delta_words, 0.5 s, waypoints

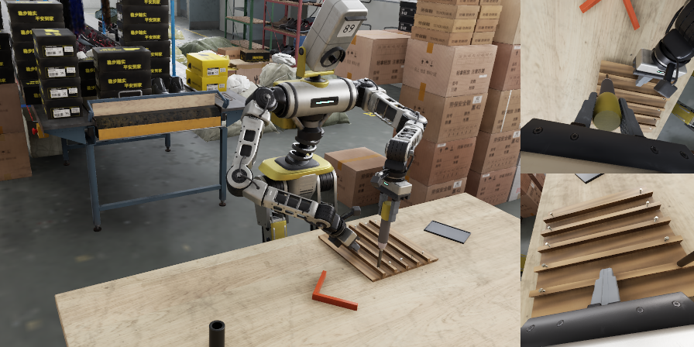R 360 860 1419, 61 71 33, 49 -1 -87, 0. L 416 682 1317, 0 100 0, -45 0 89, 36. Base. Camera 897, 2 39 92, 100 -5 0

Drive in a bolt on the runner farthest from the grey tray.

R down 5 tipleft 1 open 1 L right 1 down 7 away 1 tipaway 0 close 36 B500500500
